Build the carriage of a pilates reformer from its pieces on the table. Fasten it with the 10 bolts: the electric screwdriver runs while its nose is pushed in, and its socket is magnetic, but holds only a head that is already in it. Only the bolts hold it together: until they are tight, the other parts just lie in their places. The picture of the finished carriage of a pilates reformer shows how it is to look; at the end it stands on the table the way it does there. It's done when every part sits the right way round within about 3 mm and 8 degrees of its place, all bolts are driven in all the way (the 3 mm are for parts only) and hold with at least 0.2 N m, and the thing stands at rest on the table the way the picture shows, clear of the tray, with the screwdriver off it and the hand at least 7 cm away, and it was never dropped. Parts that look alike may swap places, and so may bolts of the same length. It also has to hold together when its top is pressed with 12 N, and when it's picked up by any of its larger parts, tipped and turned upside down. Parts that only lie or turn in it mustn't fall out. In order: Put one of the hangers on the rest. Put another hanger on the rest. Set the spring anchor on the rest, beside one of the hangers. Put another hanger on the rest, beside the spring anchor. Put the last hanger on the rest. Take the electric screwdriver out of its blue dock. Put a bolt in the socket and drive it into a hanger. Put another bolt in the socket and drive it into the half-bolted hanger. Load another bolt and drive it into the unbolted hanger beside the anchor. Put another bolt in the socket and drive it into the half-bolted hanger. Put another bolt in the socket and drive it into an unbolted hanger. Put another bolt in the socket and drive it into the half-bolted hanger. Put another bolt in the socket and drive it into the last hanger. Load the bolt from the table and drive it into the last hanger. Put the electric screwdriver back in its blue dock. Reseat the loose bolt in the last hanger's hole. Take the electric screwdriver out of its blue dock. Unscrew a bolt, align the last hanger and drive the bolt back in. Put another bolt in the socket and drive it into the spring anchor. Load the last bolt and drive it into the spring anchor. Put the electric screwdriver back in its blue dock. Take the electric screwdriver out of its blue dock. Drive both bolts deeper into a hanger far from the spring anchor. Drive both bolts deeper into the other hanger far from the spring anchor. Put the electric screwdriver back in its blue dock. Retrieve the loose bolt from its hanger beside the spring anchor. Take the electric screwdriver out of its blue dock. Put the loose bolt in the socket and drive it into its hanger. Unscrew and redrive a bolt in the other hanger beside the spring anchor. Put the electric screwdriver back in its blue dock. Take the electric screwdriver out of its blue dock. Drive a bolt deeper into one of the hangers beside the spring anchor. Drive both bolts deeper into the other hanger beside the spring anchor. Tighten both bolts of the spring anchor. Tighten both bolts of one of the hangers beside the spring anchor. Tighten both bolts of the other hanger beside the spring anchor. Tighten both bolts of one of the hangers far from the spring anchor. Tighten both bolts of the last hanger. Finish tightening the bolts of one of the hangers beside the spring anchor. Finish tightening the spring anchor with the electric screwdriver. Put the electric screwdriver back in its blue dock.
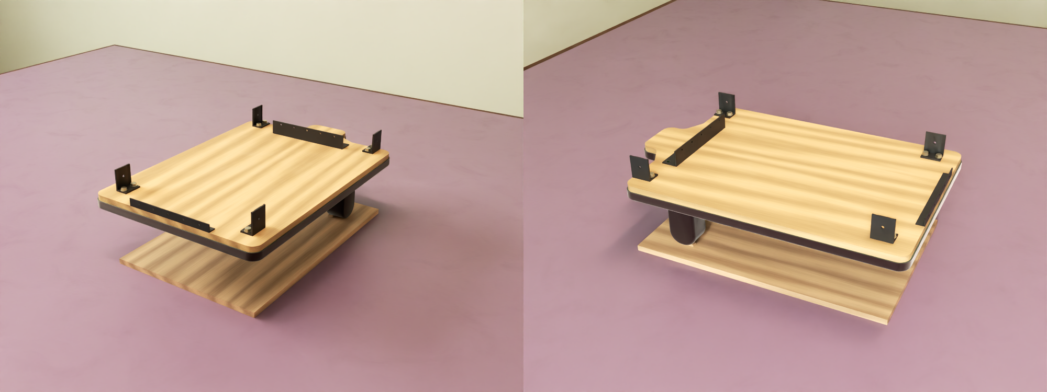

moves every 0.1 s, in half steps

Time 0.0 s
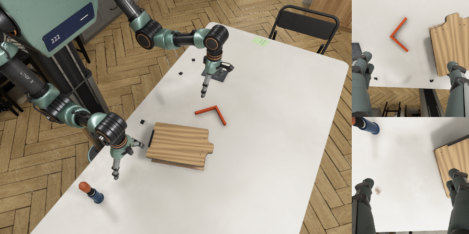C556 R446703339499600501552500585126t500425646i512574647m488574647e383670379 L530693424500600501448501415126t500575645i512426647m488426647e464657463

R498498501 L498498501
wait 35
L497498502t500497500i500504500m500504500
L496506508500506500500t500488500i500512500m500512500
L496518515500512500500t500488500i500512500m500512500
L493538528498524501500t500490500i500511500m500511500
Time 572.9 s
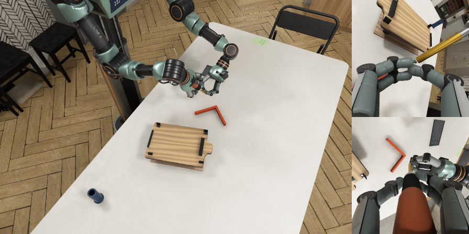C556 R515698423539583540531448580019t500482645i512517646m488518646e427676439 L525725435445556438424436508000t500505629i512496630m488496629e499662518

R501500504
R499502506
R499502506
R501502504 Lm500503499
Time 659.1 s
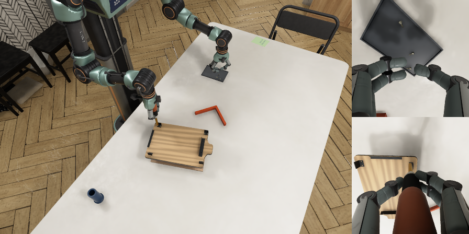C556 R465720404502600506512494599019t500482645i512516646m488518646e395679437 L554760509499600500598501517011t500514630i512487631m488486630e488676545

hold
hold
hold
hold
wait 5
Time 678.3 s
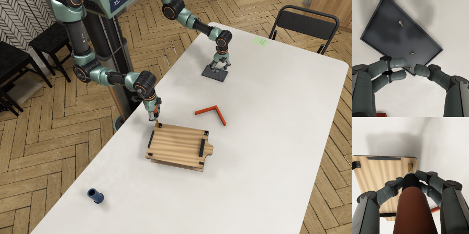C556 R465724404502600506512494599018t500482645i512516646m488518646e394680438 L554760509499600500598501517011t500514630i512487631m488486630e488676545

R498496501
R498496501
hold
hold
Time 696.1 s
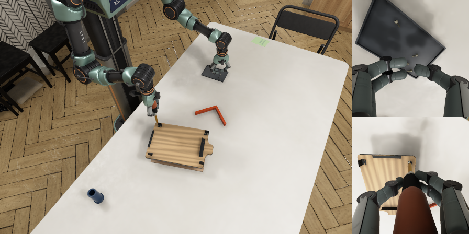C556 R465715405502600506512494599018t500482645i512516646m488518646e395679435 L554764509499600500599501514011t500515630i512487630m488487631e489676544

L498496501499432498500
L498496501500412500500
L498498501500396500500
L498498501500390500500
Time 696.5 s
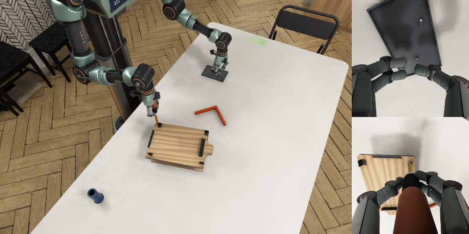C556 R465715405502600506512494599018t500482645i512516646m488518646e395679435 L554763508500600500571500571011t500515630i512487630m488487631e489676544

L500498503500390500500
L500496503499388498500
L500494503499388498500
L498496501500388500500
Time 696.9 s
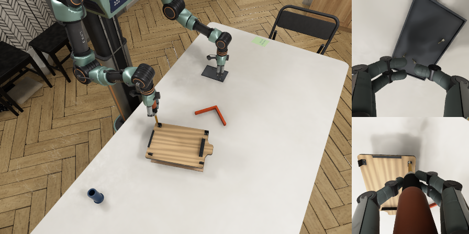C556 R465715405502600506512494599018t500482645i512516646m488518646e395679435 L554763508501600500501500600011t500515630i512487630m488487631e489676544

L498496501500390500500
L498496501500390500500
L497496502499390498500
L500496503499388498500
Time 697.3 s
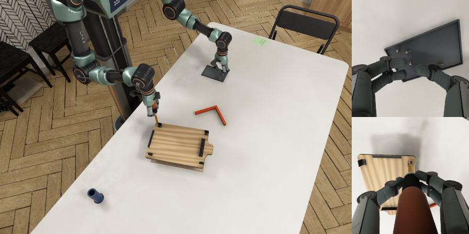C556 R465715405502600506512494599018t500482645i512516646m488518646e395679435 L554763508501600501430501572011t500515630i512487630m488487631e489676544

L498496504500388500500
L500496503500388500500
L498498501500390500500
L500496500499388498500
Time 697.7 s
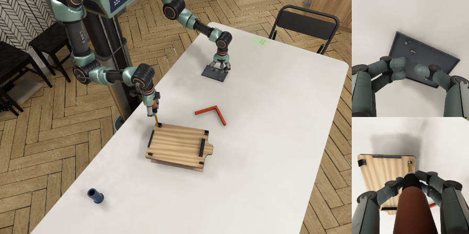C556 R465715405502600506512494599018t500482645i512516646m488518646e395679435 L555762508501600502400501501011t500515630i512487630m488487631e489676544

L498494501499388498500
L500496503500390500500
L500498503500388500500
L500496503500390500500
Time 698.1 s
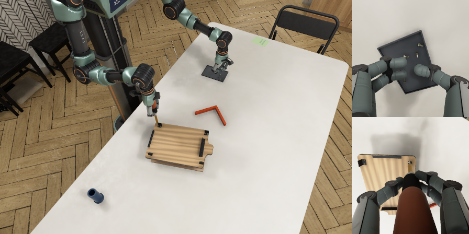C556 R465715405502600506512494599018t500482645i512516646m488518646e395679435 L555762509500600502428501431011t500515630i512487630m488487631e489676544

L498496501499388498500
L498496501499388498500
L498496501500390500500
L498496504500388500500
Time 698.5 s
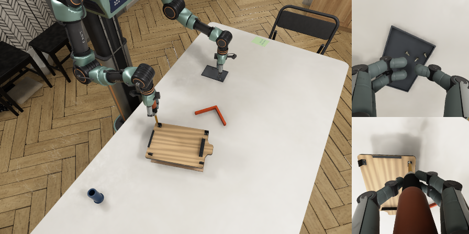C556 R465715405502600506512494599018t500482645i512516646m488518646e395679435 L555761509499600501498501400011t500515630i512487630m488487631e489676545

L500496503500392500500
L500496503500400500500
L500496503500412500500
L500498503500436500500
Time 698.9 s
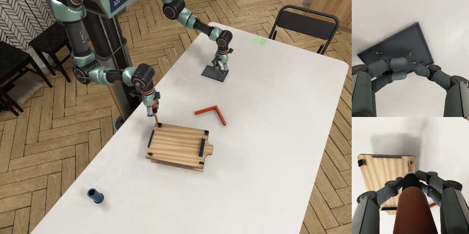C556 R465715405502600506512494599018t500482645i512516646m488518646e395679435 L555761510499600501561501420011t500515630i512487630m488487631e489676545

L498498501500458500500
L498498501500478500500
hold
hold
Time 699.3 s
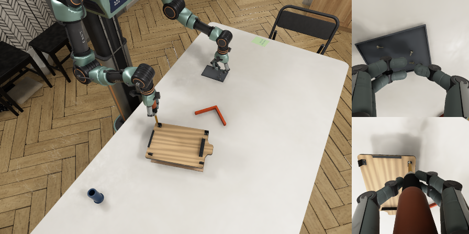C556 R465715405502600506512494599018t500482645i512516646m488518646e395679435 L555761510499600500571501430011t500515630i512487630m488487631e489676545

hold
hold
hold
Ri500479491
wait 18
L496502498499510498500
L490512493499528498500
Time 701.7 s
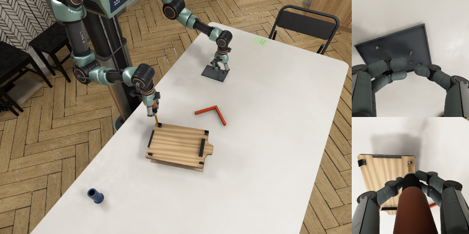C556 R465715405502600506512494599018t500482645i512516646m488518646e395679435 L555762509499600500567501426011t500515630i512487630m488487631e489676545

L483524487500550500500
L480534483500566500500
L483536483499560498500
L488532491499536498500
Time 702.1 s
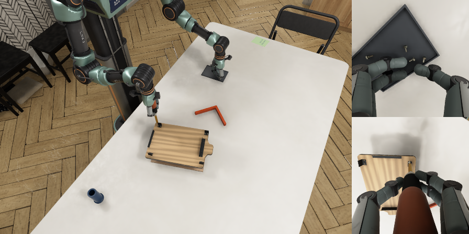C556 R465715405502600506512494599018t500482645i512516646m488518646e395679435 L552769506499600500533501406011t500515630i512487630m488487631e489676542

L495522496500514500500
L497516500500504500500
L498512501
L500508503
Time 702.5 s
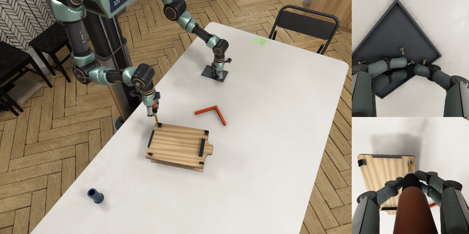C556 R465715405502600506512494599018t500482645i512516646m488518646e395679435 L551772506500600500530500405010t500514629i512487630m488487631e490675540

Lt500495500i500505500m500505500
hold
Lt500496501m500505500
Lt500497501i500505500m500505500
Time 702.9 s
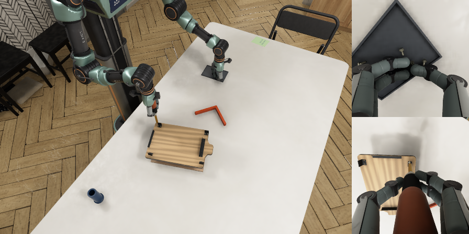C556 R465715405502600506512494599018t500482645i512516646m488518646e395679435 L552772506500600500530500405000t500509629i512491630m488492631e491674540

Lt500497501i500505500m500505500
Lt500497501
Lt500500499i500501500m500501500
Lt500498498i500502499m500503499
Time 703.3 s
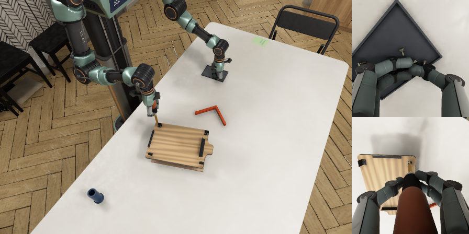C556 R465715405502600506512494599018t500482645i512516646m488518646e395679435 L551772506500600500530500405000t500507629i512495630m488496630e491674540

Lt500496497i500503498m500504498
Li500503498
L498498501
L498494501t500499500i500501500m500501500
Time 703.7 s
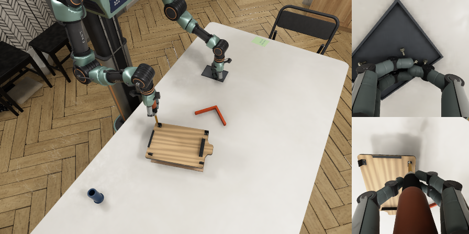C556 R465715405502600506512494599018t500482645i512516646m488518646e395679435 L551773506499600501530501405000t500505628i512496630m488497630e491674540

L498490501
L498484501
L498478501m500502499
L498470501
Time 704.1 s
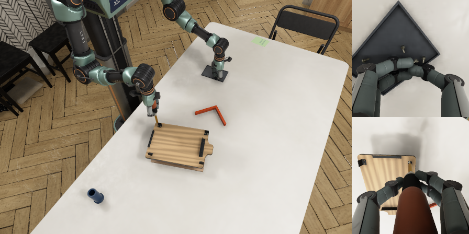C556 R465715405502600506512494599018t500482645i512516646m488518646e395679435 L551769506499600500530501405000t500505628i512496630m488497630e489675541

Ri500478490 L498468501
L498466501
L498474501
hold
